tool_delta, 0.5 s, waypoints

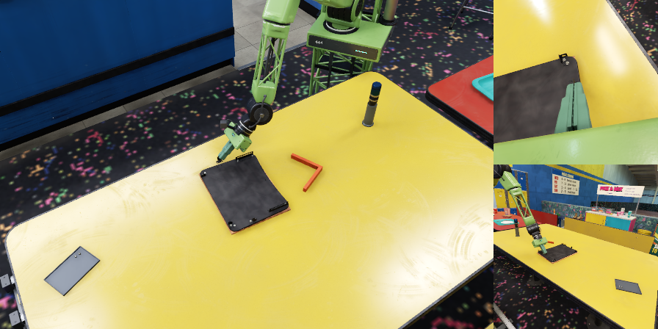R -137 1165 1105, -64 70 -33, -44 3 90, 0. Base. Camera 1971, -2 73 68, 100 3 0

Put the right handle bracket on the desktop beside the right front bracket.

R490501509
